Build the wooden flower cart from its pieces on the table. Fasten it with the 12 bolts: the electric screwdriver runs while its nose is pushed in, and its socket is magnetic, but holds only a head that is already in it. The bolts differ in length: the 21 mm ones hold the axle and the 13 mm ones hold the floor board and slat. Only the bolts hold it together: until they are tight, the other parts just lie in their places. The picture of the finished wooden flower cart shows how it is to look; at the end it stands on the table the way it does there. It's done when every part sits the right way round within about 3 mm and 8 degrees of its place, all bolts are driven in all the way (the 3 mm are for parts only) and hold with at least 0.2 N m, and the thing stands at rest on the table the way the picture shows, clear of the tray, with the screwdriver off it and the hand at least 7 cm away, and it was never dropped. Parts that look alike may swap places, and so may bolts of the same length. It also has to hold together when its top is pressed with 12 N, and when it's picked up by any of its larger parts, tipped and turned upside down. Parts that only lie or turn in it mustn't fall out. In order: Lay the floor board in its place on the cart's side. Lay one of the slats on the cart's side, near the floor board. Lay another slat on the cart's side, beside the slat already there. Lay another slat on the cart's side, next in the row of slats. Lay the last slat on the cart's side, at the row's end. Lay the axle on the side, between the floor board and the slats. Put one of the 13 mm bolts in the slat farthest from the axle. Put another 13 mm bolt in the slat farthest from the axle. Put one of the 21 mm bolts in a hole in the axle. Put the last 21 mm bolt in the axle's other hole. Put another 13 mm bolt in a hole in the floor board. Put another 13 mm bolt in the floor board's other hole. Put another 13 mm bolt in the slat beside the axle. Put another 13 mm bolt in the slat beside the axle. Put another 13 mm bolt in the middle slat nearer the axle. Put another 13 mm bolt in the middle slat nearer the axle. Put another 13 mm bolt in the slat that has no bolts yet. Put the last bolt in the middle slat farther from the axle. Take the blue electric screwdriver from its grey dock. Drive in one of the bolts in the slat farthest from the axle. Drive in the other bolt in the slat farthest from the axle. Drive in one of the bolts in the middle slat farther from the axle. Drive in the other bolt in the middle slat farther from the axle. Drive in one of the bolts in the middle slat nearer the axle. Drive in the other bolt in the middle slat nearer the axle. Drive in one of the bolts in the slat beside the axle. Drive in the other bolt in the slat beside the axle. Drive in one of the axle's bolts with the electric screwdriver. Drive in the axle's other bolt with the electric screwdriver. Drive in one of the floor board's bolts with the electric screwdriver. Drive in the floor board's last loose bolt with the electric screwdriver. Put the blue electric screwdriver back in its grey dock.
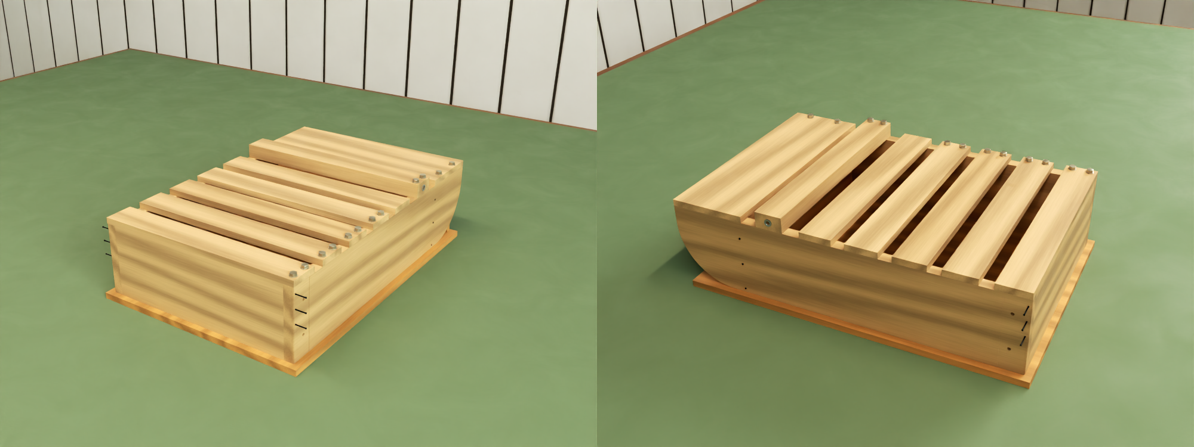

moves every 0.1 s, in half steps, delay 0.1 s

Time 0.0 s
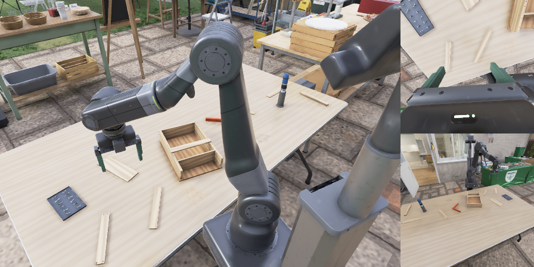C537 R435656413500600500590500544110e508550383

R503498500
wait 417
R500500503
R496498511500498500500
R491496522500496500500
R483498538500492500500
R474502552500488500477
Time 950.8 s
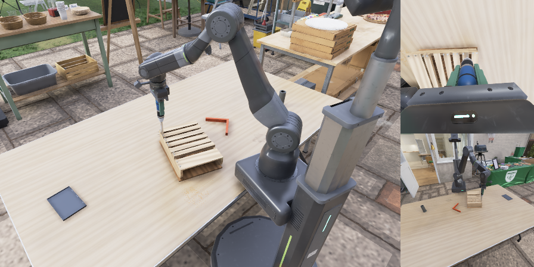C537 R454669512499600499456500590032e519559470

hold
hold
hold
R503508498
hold
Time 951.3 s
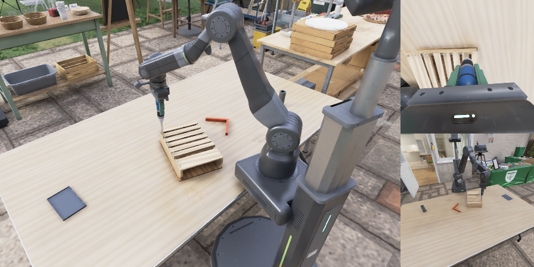C537 R454669512499600499455500589032e519559470

hold
hold
hold
hold
R504506499
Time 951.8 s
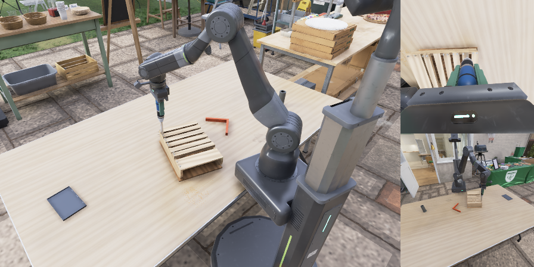C537 R454669512499600500456500590032e519559470

hold
hold
hold
hold
hold
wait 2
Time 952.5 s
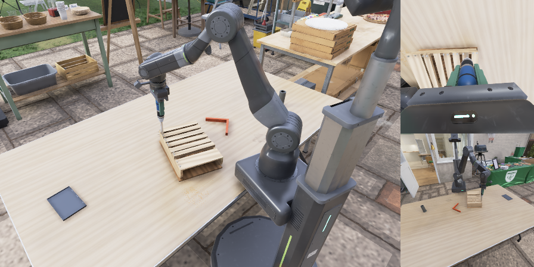C537 R454669512499600499456500590032e519559470

hold
hold
hold
hold
hold
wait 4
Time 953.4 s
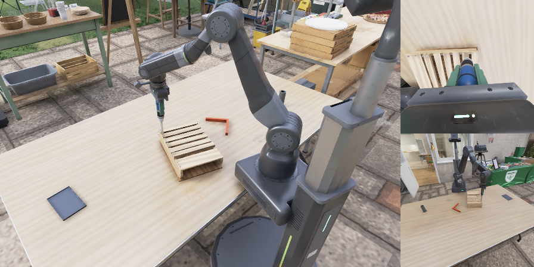C537 R454669512499600499456500590032e519559470

hold
hold
hold
hold
hold
hold
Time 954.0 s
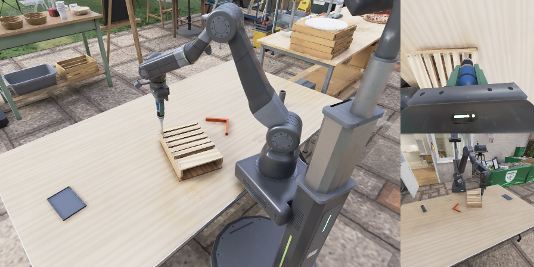C537 R454669512499600499456500590032e519559470

hold
hold
hold
hold
hold
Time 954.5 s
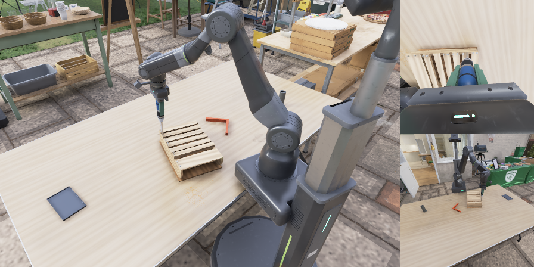C537 R454669512499600499456500590032e519559470

hold
hold
hold
hold
hold
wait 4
